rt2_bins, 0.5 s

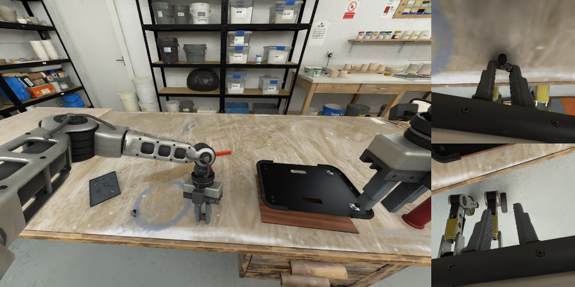R 344 -214 252, 0 1 -100, 13 -99 -1, 30. L 364 122 21, -37 -8 -93, -4 -99 10, 20. Base. Head 14 34. Camera 126 22 478, 80 20 -56, 24 -97 0

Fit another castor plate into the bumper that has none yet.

0 128 128 128 128 128 128 185 131 117 171 115 94 104 216 128 128 128 128 128
